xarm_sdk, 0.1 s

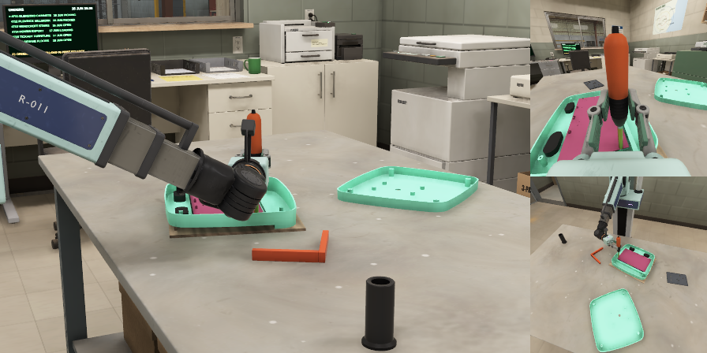R 652 151 152, 49 87 8, 87 -49 1, 29. Base. Camera 56 -1239 473, 40 89 -23, 91 -41 -1
arm.set_servo_cartesian([652.1, 150.6, 151.6, 6.0, -85.4, -125.3])
arm.set_gripper_position(260)
base.move(0.0, 0.0, 0.0)

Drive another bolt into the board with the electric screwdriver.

arm.set_servo_cartesian([654.0, 151.2, 147.9, -7.3, -87.0, -112.1])
arm.set_gripper_position(0)
base.move(0.0, -0.1, 0.0)
